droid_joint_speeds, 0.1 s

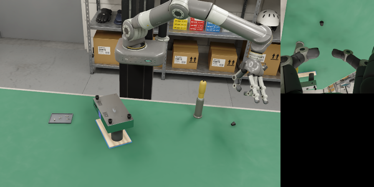R joints -45 51 37 65 -76 94 28, 435 577 197, 28 -16 -95, 85 49 17, 28, tips 0 -30 157, 30 120 161, 0 21 160, -30 124 157. Torso joints 706. Base. Camera 1739 199 1031, -82 -8 -56, -11 99 3

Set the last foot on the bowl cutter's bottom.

[-0.19, 0.30, -0.22, 0.03, -0.14, -0.23, 0.35, 0.86, 0.000, 0.041, 0.002, 0.000, 0.000, 0.000, 0.000, 0.000, 0.000, 0.000, 0.000, 0.000, 0.000, 0.000, 0.000, 0.00]
